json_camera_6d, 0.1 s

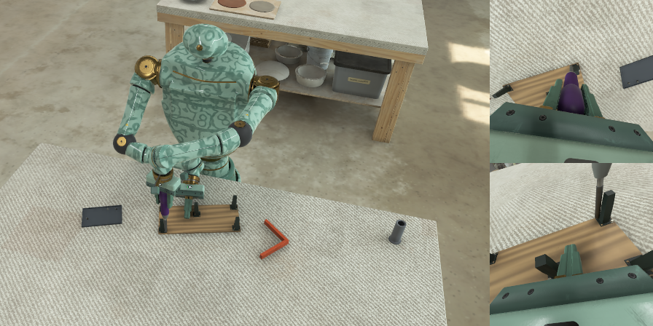R -222 202 1936, -7 95 -31, -100 -8 -1, 0. L -285 139 1780, -7 77 64, -91 -31 27, 35. Base. Camera 1441, 7 -76 -65
{"right": {"position": [-0.222, 0.202, 1.936], "rotation": [0.035, -0.311, -0.950, -0.997, -0.078, -0.011], "gripper": 0.000}, "left": {"position": [-0.285, 0.139, 1.780], "rotation": [-0.409, 0.562, -0.719, -0.910, -0.313, 0.273], "gripper": 0.035}, "base": [0.000, 0.000, 0.000]}

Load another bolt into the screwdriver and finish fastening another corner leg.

{"right": {"position": [-0.224, 0.205, 1.939], "rotation": [0.035, -0.300, -0.953, -0.997, -0.080, -0.012], "gripper": 0.000}, "left": {"position": [-0.285, 0.142, 1.783], "rotation": [-0.410, 0.564, -0.717, -0.909, -0.313, 0.273], "gripper": 0.025}, "base": [0.000, 0.000, 0.000]}
